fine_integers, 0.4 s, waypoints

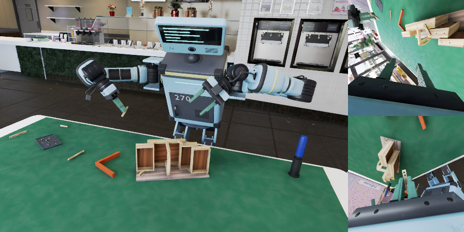R 483 -229 1014, -16 56 -81, -67 -67 -33, 9. L 497 112 1081, 45 -64 -62, 13 74 -66, 54. Base. Camera 1344 276 1386, -89 -27 -38, -30 95 3
48271,-22917,101443,-24373,8787,4911,930,49693,11196,108083,-582,24670,-9891,5407,0,0,0

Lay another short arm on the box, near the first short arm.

52432,-14731,109100,-20852,5558,6840,640,51220,160,111085,1042,19980,-12542,5907,1,-4,0
